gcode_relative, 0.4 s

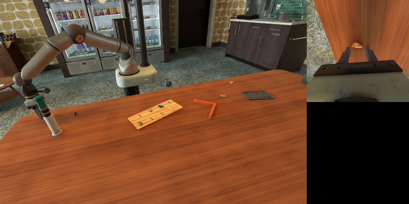R 345 -558 36, 0 0 -100, 100 3 0, 48. Base. Camera 1217 -42 522, -84 15 -53, 23 97 -8

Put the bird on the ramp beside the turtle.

G91 G1 X-1.3 Y0.3 Z-20.6 A0.0 B0.0 C-7.2 S48.1
